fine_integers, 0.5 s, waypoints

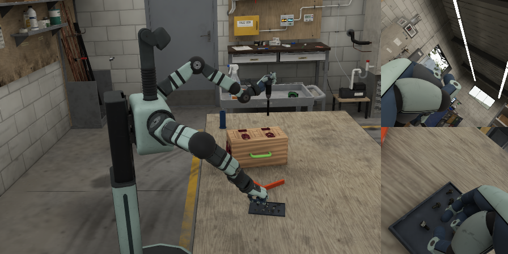R 430 -329 25, 8 28 -96, 96 -27 0, 2, tips 14 29 90, 15 51 91, 5 36 62, -8 34 56. L 731 130 439, 76 -58 30, -52 -81 -27, 0, tips 32 -53 86, 17 -31 67, 5 -27 63, -7 -24 58. Base. Camera -135 -1635 892, 20 92 -34, 97 -23 -5
43007,-32940,2505,-23491,-17760,-3486,198,1429,2894,9009,1504,5076,9124,546,3627,6234,-843,3406,5567,73103,13040,43880,15185,-7673,22812,0,3212,-5290,8607,1651,-3110,6695,470,-2715,6285,-736,-2403,5790,0,0,0

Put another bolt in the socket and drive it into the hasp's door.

43250,-32412,1663,-23311,-17944,-3459,189,1422,2891,9009,1483,5075,9125,544,3632,6250,-841,3406,5576,73086,13031,43942,15229,-7695,22782,0,2846,-6307,7999,1574,-3607,4296,540,-3711,4178,-638,-3695,4087,-9,25,1
